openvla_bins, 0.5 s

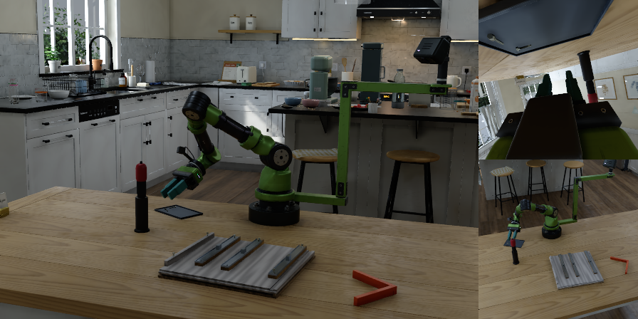R -238 115 2098, -63 59 -50, 66 8 -74, 30. Camera 1327, 2 -98 -18

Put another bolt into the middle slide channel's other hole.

137 135 189 150 171 123 82
